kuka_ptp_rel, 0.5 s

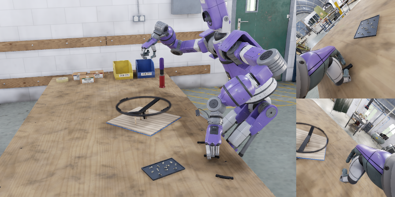R joints 94 59 -34 121 72 -94 32, 494 -226 281, 0 0 -100, 96 29 0, 13, tips 18 27 107, 17 67 108, 6 43 74, -10 40 66. L joints 74 97 -82 107 36 -55 109, 354 571 0, 0 0 -100, -39 -92 0, 9, tips 18 -30 107, 18 -64 108, 6 -43 74, -10 -40 66. Torso joints 366. Base. Camera 745 1621 646, -12 -94 -32, -99 14 -4

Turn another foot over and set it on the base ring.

R: GRIP(13.3)
L: PTP_REL {A1 -0.23, A2 -0.18, A3 -0.22, A4 -0.08, A5 -0.42, A6 0.16, A7 0.50}
L: GRIP(8.7)
